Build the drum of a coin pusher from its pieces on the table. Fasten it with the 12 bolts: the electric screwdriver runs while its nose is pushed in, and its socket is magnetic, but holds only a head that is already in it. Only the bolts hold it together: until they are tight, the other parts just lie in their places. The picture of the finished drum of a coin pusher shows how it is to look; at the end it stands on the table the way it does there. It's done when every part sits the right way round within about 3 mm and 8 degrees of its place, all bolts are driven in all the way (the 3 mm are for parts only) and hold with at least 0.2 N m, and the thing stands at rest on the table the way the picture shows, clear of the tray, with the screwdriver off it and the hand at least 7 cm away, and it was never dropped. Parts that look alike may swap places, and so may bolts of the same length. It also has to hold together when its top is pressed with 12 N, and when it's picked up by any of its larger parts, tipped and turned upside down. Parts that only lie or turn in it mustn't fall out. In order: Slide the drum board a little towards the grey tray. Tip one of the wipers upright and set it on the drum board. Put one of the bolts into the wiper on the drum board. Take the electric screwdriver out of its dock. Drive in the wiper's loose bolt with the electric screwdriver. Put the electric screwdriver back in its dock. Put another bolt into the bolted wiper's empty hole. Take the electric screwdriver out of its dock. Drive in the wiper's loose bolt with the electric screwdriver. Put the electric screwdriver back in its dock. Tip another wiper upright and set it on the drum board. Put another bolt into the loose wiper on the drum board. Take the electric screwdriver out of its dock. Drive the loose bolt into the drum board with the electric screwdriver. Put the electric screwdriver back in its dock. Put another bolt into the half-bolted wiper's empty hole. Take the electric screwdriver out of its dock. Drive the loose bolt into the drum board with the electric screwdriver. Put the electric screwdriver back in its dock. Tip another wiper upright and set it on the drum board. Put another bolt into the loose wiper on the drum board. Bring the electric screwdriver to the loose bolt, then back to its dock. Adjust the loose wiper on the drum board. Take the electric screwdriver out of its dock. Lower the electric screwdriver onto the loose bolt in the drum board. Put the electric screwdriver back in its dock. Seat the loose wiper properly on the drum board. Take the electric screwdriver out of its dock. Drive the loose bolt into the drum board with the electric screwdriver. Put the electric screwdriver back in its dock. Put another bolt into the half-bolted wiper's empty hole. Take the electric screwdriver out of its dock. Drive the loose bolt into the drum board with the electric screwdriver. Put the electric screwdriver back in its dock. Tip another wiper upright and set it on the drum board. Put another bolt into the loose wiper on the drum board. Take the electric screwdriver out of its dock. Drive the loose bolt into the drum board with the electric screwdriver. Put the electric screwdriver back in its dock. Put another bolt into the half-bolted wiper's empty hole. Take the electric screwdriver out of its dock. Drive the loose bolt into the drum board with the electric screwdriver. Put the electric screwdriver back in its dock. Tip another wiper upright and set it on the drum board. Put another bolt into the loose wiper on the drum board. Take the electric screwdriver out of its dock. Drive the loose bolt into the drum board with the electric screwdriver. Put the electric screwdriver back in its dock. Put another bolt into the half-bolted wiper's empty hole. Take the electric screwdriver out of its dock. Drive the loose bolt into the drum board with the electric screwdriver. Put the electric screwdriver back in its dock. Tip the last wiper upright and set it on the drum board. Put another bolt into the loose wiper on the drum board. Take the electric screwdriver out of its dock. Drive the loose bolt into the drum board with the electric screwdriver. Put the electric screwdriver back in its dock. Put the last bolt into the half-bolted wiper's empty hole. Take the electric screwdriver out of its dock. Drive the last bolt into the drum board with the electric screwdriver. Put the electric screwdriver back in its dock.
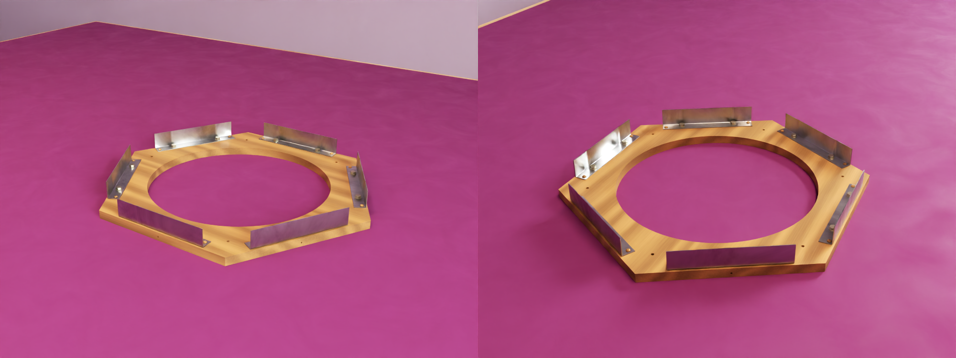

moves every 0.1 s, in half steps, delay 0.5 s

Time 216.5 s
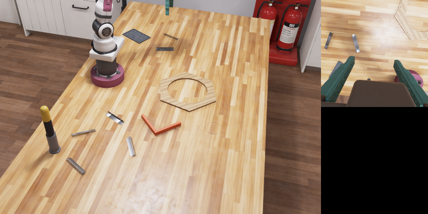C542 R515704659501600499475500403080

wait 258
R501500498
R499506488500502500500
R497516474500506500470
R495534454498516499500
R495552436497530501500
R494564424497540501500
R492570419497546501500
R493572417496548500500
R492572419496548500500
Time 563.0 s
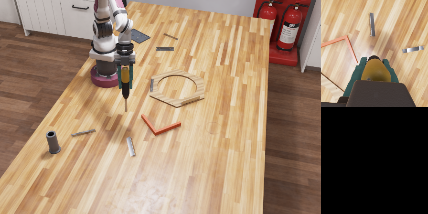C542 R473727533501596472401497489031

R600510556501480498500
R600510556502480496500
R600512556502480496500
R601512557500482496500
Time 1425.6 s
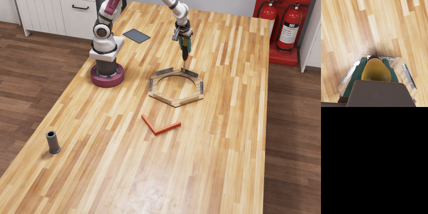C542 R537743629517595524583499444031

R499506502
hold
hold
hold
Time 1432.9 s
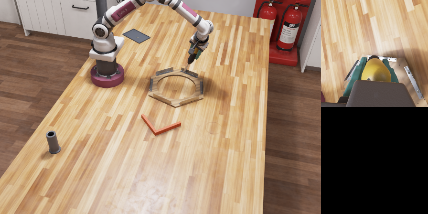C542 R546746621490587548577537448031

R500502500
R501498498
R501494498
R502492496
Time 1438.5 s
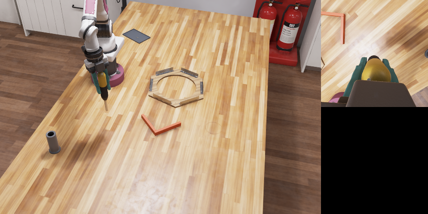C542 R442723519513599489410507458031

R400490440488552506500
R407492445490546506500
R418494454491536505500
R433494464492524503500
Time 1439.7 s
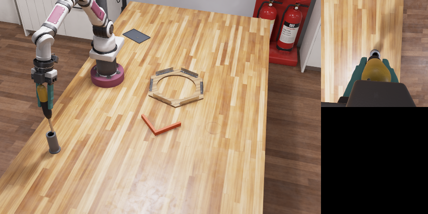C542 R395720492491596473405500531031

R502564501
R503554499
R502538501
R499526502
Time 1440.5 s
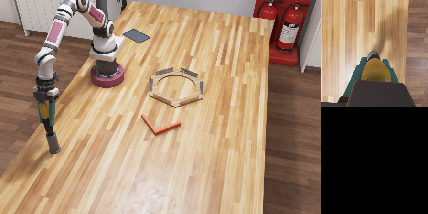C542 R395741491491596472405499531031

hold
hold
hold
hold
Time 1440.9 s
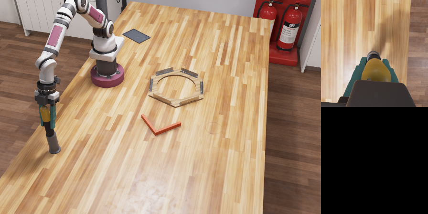C542 R395744492491596473405499531031

hold
hold
hold
hold
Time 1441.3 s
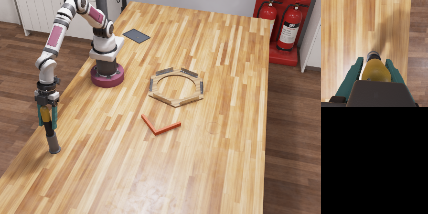C542 R395744492491596473405499531056

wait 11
R501500503
R506498516
R510496536
R520494560
R530494576
R559494557
R589496522
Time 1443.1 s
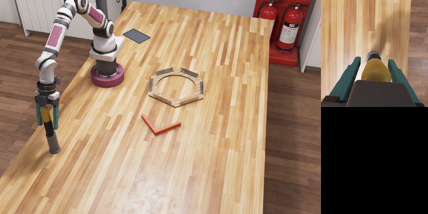C542 R395744492491596472405499531056

R606498506
R611500508
R610502519501494498500
R609504527502488496500
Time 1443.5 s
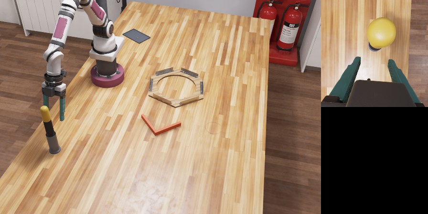C542 R402743505490595471405500531056

R607506535504484495500
R606508543504482495500
R602508551504478495500
R600508556505474494460
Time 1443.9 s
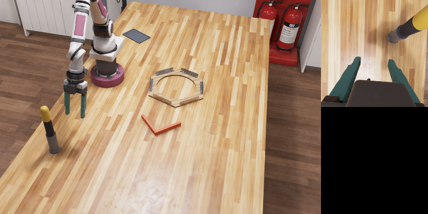C542 R424743507490595472405499530056

R597510561505472494460
R595510567505470494460
R589512573507470494461
R584512575507468494500
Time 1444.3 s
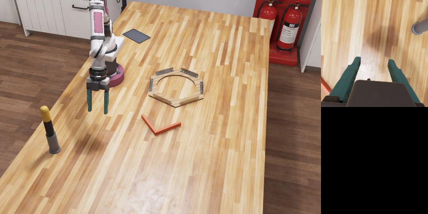C542 R445744516495596472402500518056

R580512578507468494500
R579512581507468494500
R575512584508466497500
R572512587508464497500
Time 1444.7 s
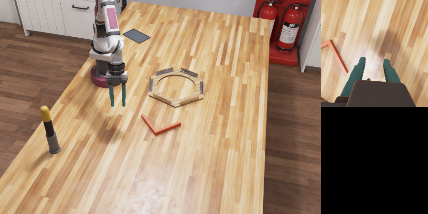C542 R464746529502597475400502498021

R567512592510464498500
R563512596510466498500
R559512599509466500500
R554512601509464500500
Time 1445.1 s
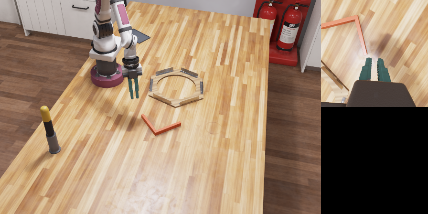C542 R478748543508597479402504478011

R551512604509464500500
R546514604508464502500
R543514606508464502500
R539514609508464502500
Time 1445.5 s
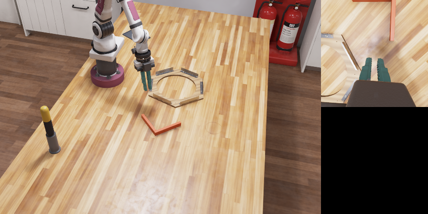C542 R492751564512598487412505453011

R535514609507464503500
R530514609507464503500
R527514612507464503500
R522514612507464503500
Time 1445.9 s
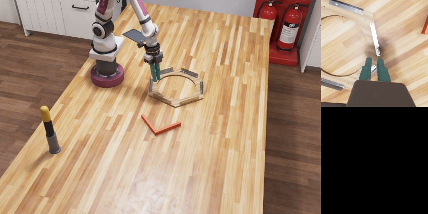C542 R502754584513599493426505433011

R518512612506464505500
R513512612505464504500
R510512615505466504500
R506514618505466504500
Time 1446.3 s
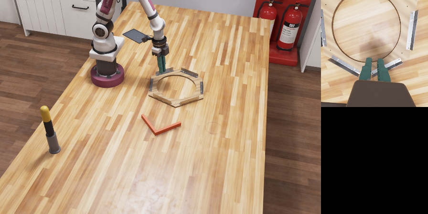C542 R508756603511599498442504419011

R502514618504466506500
R497514614502466505500
R493512614503468504500
R488512614503468504500
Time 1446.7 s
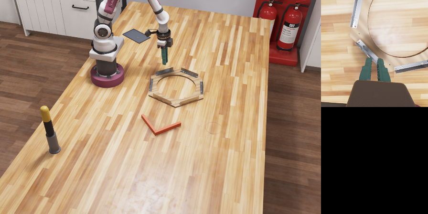C542 R511759629507600501466503406011

R480512612503470504500
R472514611502470505500
R466514610500472504500
R461514610501474503500
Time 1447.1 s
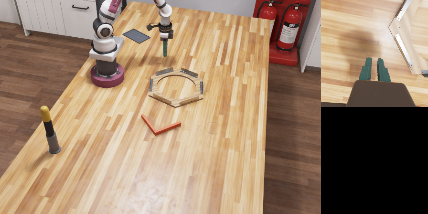C542 R511762649503600501486502401011

R455512605501476503500
R449512602501478503500
R445510598501482503500
R438510594501486503500
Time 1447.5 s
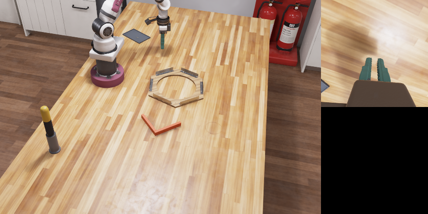C542 R507765671500600500507500400011

R428510587501490503500
R421510582
R425510569
R432508554
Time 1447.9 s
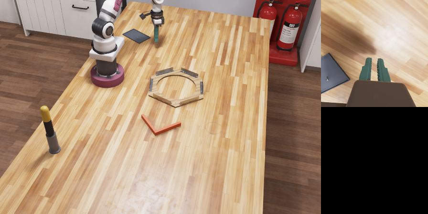C542 R496767695499600498524498403011

R447508537
R462506524
R479504512
hold
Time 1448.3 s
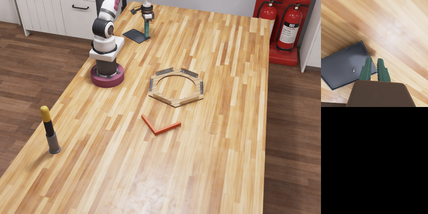C542 R482769711499600497529498404011

R497500501
hold
hold
hold
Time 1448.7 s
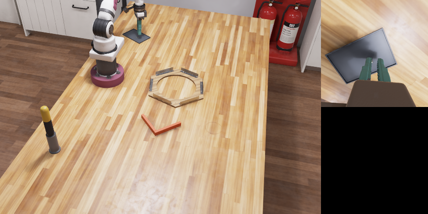C542 R473770716498600498529499404011

hold
hold
hold
hold
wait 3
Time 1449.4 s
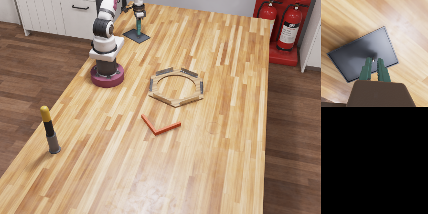C542 R473771716498600499529499404011

hold
hold
hold
R496506500
R485526499500502500500
R473542496500504500500
R478534494
R488516497
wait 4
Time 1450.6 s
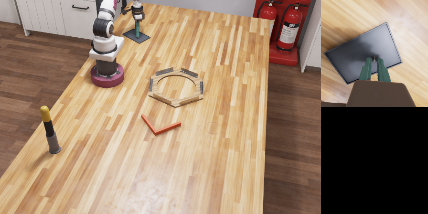C542 R469776716498600498527499404011

hold
hold
hold
hold
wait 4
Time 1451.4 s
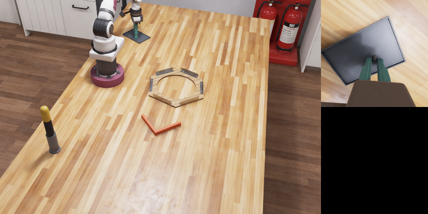C542 R469777716498600499527499404011

hold
hold
hold
hold
hold
hold
hold
hold
hold
hold
hold
R500500500500502500489
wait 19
R501494498
R504478497
R513464486499502502500
R531462462497512507500
R549468439491524514500
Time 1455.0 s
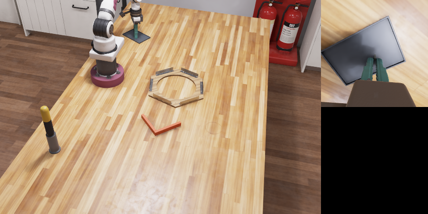C542 R469777716498600499526499403006

R560474424487538523500
R564480422487548532500
R564484422490554535500
R564488422494554537500
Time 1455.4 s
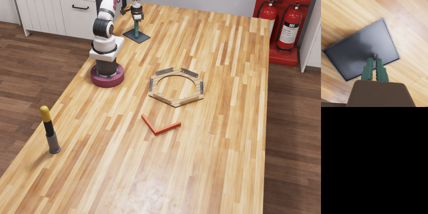C542 R470772714497600499525500403006

R564490422498554537500
R563490423505556536500
R563490423508556535500
R563492423513556533500
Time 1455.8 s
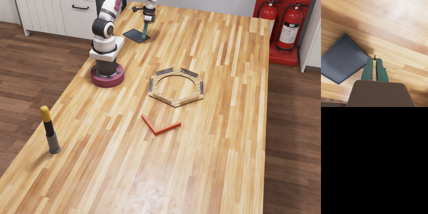C542 R484767696474597497492495400006

R563494423517558530500
R565494424522560528500
R565496423526562524500
R564498420528564520500
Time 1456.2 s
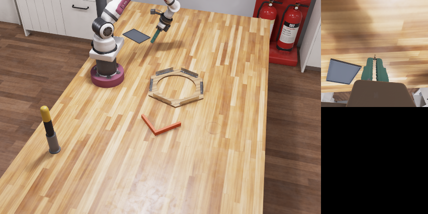C542 R496764681452587514456491410006

R564496420528566515500
R564496422531566510500
R563498423532566506500
R563500423530568501500
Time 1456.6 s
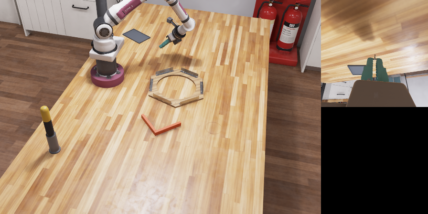C542 R507763667448573544429491430006

R562500425528570498500
R562500425528570493500
R562502425527570490500
R565502424523570489500
